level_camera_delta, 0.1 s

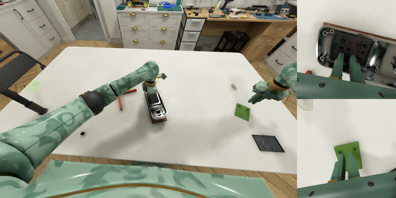R 602 479 315, -1 100 0, 83 0 -55, 8. L 11 515 380, 0 100 0, 22 0 -97, 14. Base. Camera 1311, 0 82 57, 100 0 0

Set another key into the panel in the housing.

R500500500500500500501 L500503499500500500495 B500500500
